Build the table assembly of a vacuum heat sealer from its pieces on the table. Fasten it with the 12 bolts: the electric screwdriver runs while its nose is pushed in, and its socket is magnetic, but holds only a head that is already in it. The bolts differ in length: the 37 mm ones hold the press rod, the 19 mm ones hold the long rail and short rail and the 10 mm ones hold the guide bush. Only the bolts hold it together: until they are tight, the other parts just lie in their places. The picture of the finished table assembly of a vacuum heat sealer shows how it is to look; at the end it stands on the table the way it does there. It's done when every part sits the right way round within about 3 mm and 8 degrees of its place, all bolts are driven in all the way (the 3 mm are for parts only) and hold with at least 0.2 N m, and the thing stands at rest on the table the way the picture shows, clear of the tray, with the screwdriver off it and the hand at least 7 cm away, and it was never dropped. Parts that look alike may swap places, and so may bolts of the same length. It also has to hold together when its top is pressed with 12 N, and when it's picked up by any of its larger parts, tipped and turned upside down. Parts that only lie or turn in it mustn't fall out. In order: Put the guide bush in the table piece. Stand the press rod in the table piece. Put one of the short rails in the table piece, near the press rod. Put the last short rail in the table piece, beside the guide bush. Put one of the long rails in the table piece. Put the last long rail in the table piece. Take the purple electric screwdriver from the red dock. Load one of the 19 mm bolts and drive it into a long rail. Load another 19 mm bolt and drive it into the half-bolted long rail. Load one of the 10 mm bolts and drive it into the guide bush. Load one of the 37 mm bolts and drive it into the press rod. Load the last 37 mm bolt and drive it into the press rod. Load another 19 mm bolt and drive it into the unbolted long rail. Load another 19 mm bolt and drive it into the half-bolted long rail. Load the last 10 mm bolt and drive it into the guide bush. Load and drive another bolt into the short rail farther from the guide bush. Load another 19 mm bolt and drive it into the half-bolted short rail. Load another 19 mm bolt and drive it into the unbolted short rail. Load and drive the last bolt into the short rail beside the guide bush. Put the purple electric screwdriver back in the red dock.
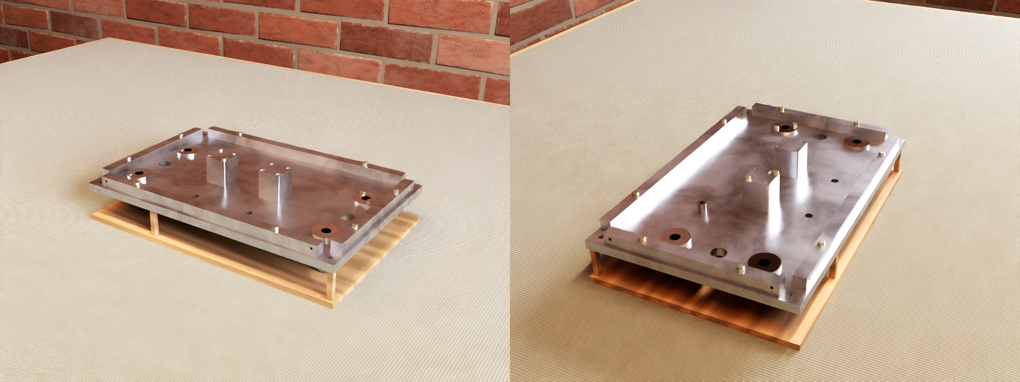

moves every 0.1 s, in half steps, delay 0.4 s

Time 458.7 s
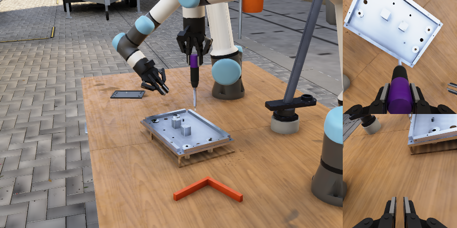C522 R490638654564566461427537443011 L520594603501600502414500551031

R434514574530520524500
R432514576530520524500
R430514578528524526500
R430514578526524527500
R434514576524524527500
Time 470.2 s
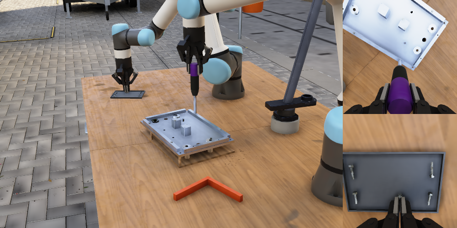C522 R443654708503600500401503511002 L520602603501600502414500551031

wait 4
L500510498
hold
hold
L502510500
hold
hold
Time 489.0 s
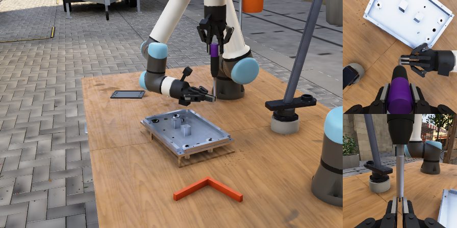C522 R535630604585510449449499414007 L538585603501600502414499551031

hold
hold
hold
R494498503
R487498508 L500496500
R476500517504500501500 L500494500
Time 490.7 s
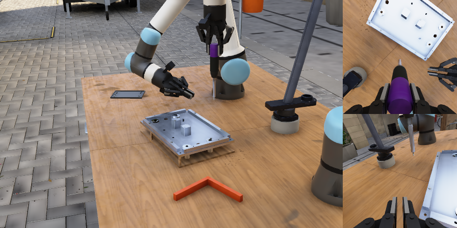C522 R516633625580535451443521421009 L537584597501600503414499551031

R434520580542518522500 L485518407
R436518578540520523500 L485518409
R436518578538522523500 L486520413
R433518582538526525500 L487522419
R435518582536526527500 L491522439
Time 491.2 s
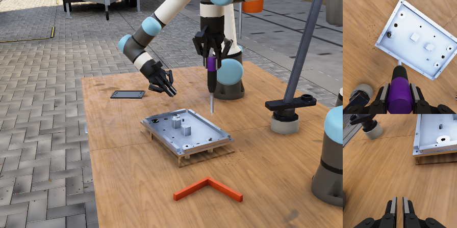C522 R496638649564568463426539445009 L532590570501600503414499551031

R438516579534526526500 L495518462
R434516580532528528500 L496514482
R433518582532528530500 L497508494
R440516575528526528500 L500504500
R450512561522522525500
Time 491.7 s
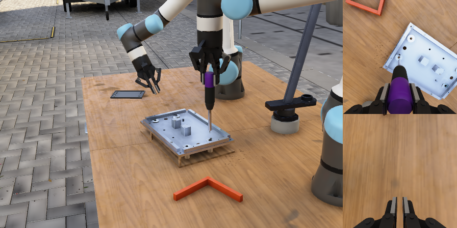C522 R478643671540589478409535477009 L529596549501600503414499551031

R462508544517518520500
R476506528512512512500
R486504514
R495502505503500504500
hold
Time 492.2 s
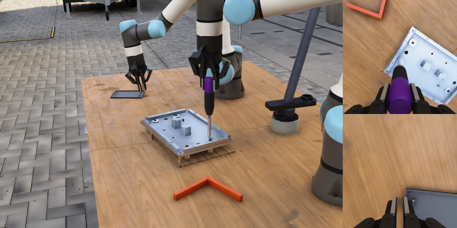C522 R463647690516598493402517506009 L528598546501600502414499551031

hold
R502500500
hold
hold
hold
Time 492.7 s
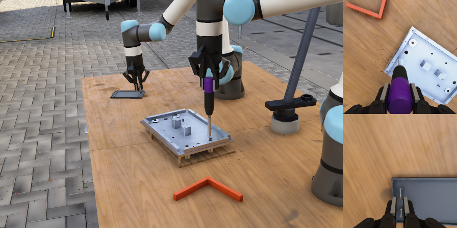C522 R459648695508600499401508514009 L528598546501600502414499551031

hold
hold
hold
hold
hold
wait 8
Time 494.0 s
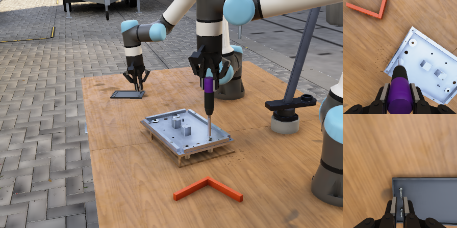C522 R459648695508600499401508513009 L528598546501600502414499551031

hold
R500502500 L500500500
R498504500 L500504500
R500506500 L500506500
R500508500 L500506500
R500510500 L500504500
R500510500500498500500 L500504500
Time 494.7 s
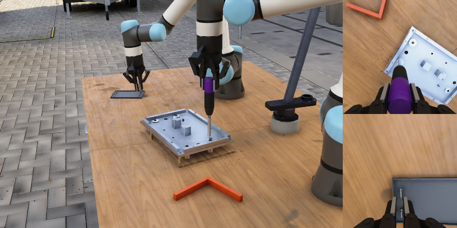C522 R459648695508600499401508513009 L528598546501600502414499551031

R500508500 L500506500
R500508500 L500506500
R500508500 L500506500
R500508500 L500508500
R500508500 L500510500
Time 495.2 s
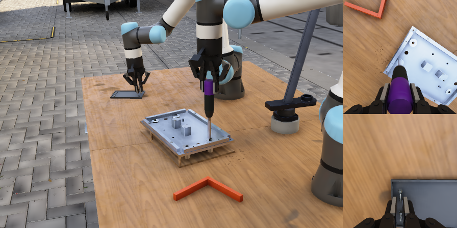C522 R459651695508600499401508513009 L528600546501600502414499551031

R500506500 L498510498
R498504500
hold
R498500500 L504506499
R496502501
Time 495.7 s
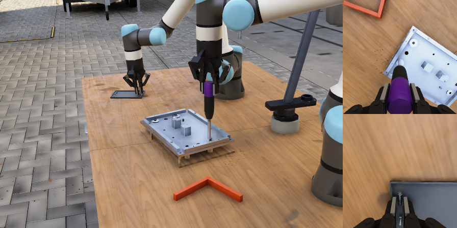C522 R459653695508600499401508513009 L528602546501600502414500551031

R496502501500500502500 L504506499
R498502500501500504500 L504506501
R498502500501500508500 L502506502
R498500500501500508500 L498502502
R498500500501500506500
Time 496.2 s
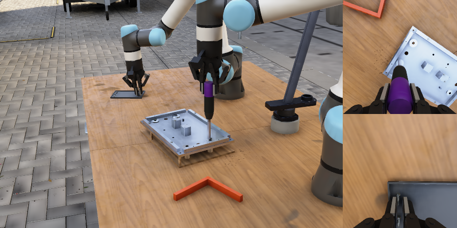C522 R458653696508600499401508513009 L528602546500600503414499551031

R498502500 L498502500
L498504500
R498500500 L500506498
R498500500500500500503 L502508498
R500500500500500500503 L502510500
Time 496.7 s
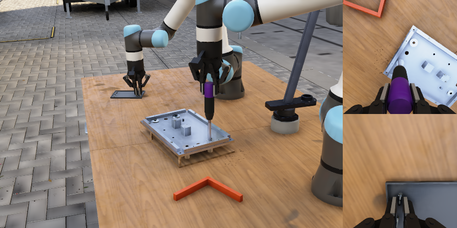C522 R458653696503600500401503513009 L528602547501600502414500551031

R500500500500500500497
L500508500
R500500498
R501500496
hold
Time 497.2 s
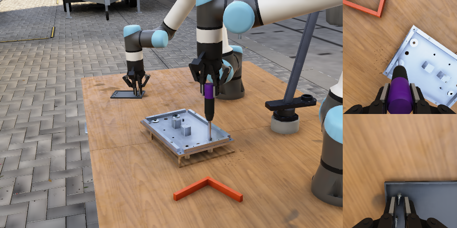C522 R457654696503600500401503513012 L528603546501600502414499551031

R499500496
hold
R500502498
R500504500
hold
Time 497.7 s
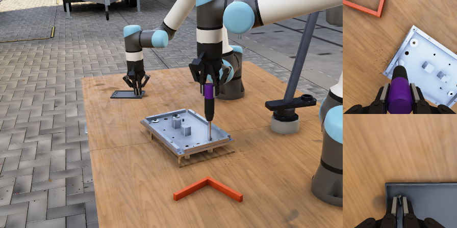C522 R457654695503600500401503513006 L528603546501600502414499551031

R500502500500500498494
hold
hold
hold
hold
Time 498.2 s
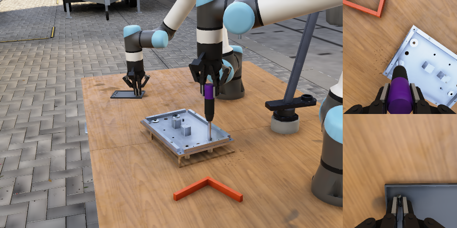C522 R457654695503600500401503513006 L528603546501600502414499551031

hold
hold
hold
hold
hold
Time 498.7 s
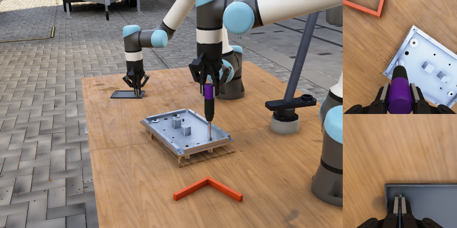C522 R457653695503600500401503513002 L528604546501600502414499551031

hold
hold
hold
hold
hold
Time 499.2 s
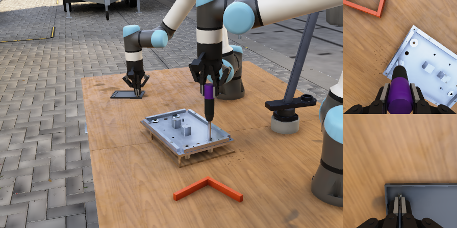C522 R457653695503600500401503513002 L528604546501600502414499551031

hold
hold
hold
hold
hold
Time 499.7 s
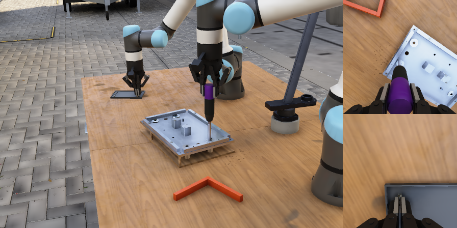C522 R457653695503600500401503513002 L528604546501600502414499551031

hold
hold
hold
hold
hold
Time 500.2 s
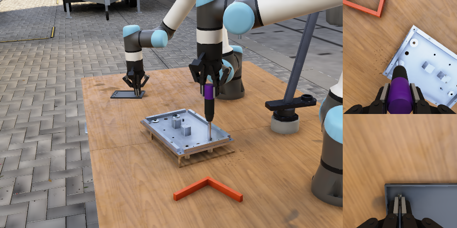C522 R457653695503600500401503513002 L528604546501600502414499551031

hold
hold
hold
hold
hold
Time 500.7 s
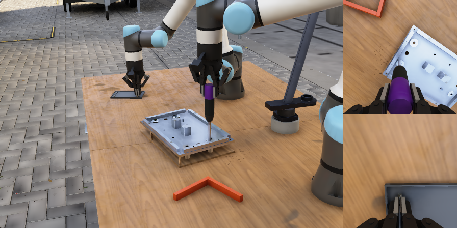C522 R457653695503600500401503513002 L528604546501600502414499551031

R502502500
R502494500 L500504500
R505486495498498498500 L500506500
R512474486495494495500
R524470470492490489500
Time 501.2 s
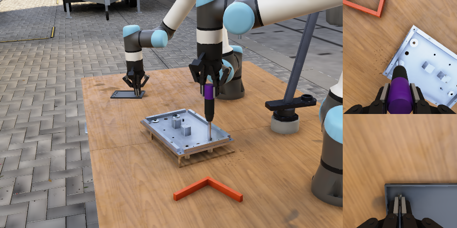C522 R457653695503600500401503513002 L528604546501600502414499551031

R540470452485484482500
R556476436480476474500
R566480424476472471500 L500506500
R572482419471472468500
R571484417469472468500
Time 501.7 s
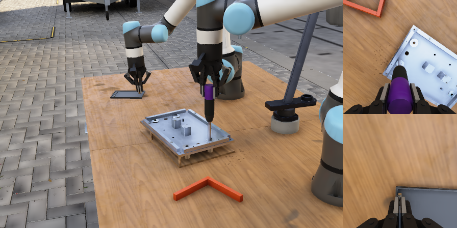C522 R461648690509600496401509507002 L528604546501600502414499551031

R571484417468472470500
R573484417466474472500 L500506498
R573482417464476473500
R568484422464478475500 L500506500
R566486424462478475500
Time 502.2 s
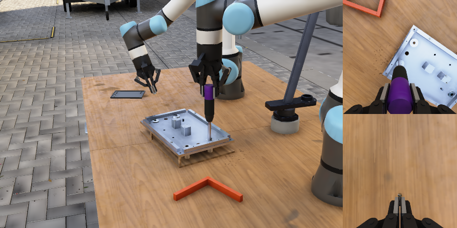C522 R479643669537591479408532477002 L528604547501600502414499551031

R566484422460480475500
R570482420458482476500
R572482419457484478500
R570482420457486478500
R569482418455486478500 L500508500
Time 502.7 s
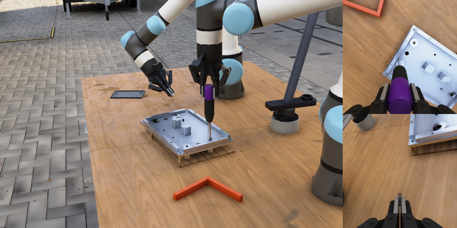C522 R498639647562570464425538446002 L528604547501600502414499551031

R571484417453488478500
R570484420453492480500
R568484420455494480500
R560484427459496481500
R550488439466498485500
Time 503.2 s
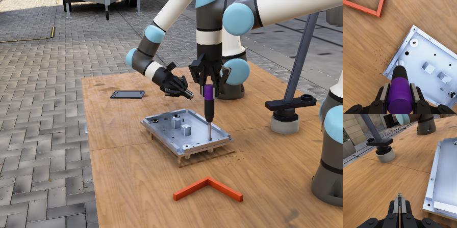C522 R517634625579540454442525422002 L528604547501600502414500551031

R535492459474500489500
R521496477485502494500 L500508498
R507498491494502497500
hold
R500500500
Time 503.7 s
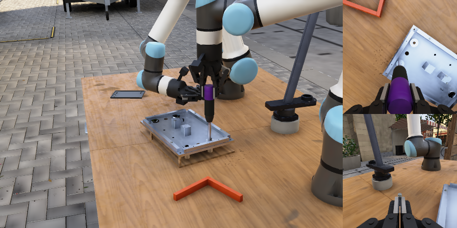C522 R532630607586512450449504414002 L528604547501600502414500551031

hold
L500510500
hold
hold
hold
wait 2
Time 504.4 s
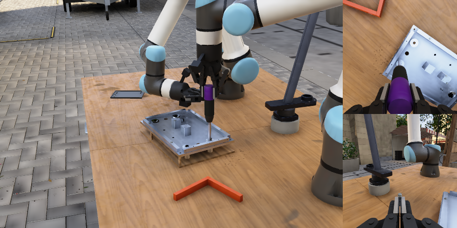C522 R535630604586505449448500414002 L528604546501600502414500551031

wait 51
L502506500
L502502500
L500496500
L501488508
L503480522
L508470543
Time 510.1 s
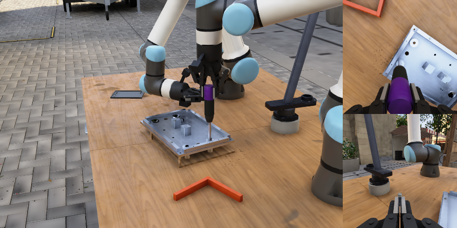C522 R535630604586505449449500414002 L528604546501600502414499551031

L511464565
L511462581
L514464585
L514464587
L514462587
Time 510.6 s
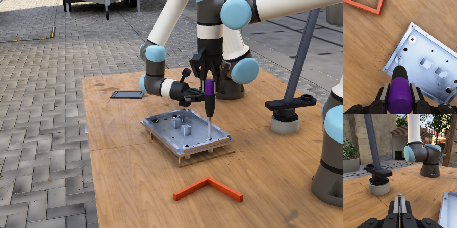C522 R535630604586505449449500414002 L529601550500600502414499551031

L513462591
L514460597
L513462595
L514466587
L512474571
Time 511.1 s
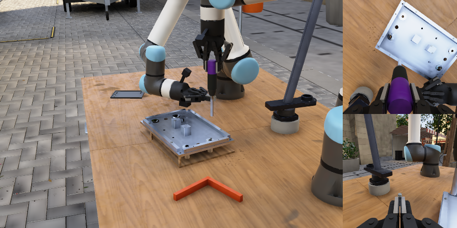C522 R535630604586505449449500414002 L533590574500600502414499551031

L508484555
L505494538
L502500518
L501502504
hold
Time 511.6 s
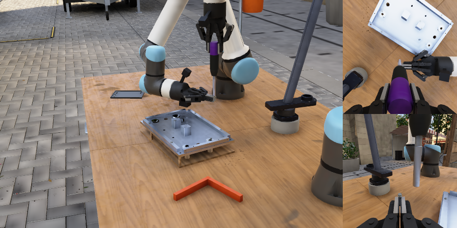C522 R535630604586505449449500414002 L537581598500600502414499551031

hold
hold
hold
hold
hold
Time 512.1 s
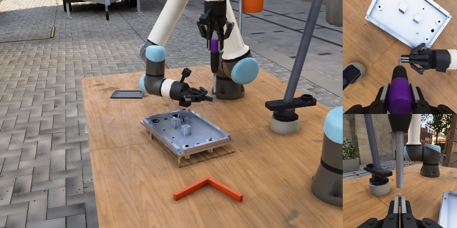C522 R535630604586505449448500414002 L538581603501600503414499551031

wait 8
L500502500
L500506500
L500508502
L500506502
L500504500
L500504500
L500506500
L500506500
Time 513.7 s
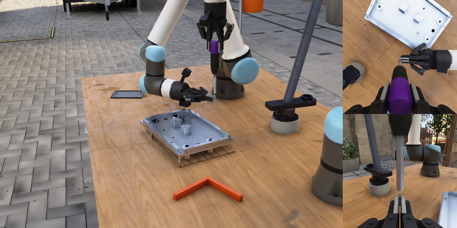C522 R535630604586505449449500414002 L538582603501600502414499551031

L500504500
L500506500500506500500
L500504500500532500500
L502504500500560500500
L502504498500570500500
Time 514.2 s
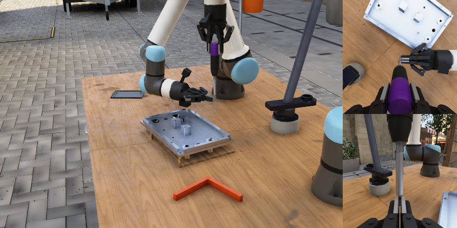C522 R535630604586506449449500414002 L538584603501600503414499551031

L500504498500574500500
L500504498500574500500
L498504498500574502500
L498502500500574502500
L500502500500562500500
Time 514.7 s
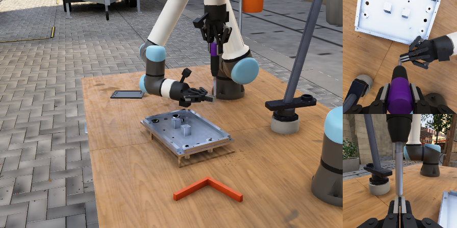C522 R535630604586506449448500414002 L538584603501600502439499579031

L500502502500512500500
L500502502500464502500
L500502502500466502500
L500502500
L500502500502498500500
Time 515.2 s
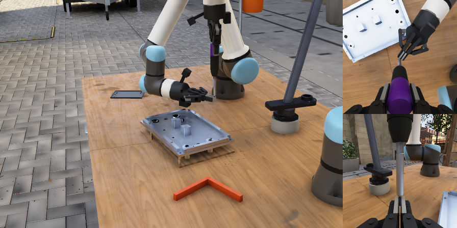C522 R535630604586506449448500414002 L538584603502600501495500600031

hold
hold
hold
hold
hold
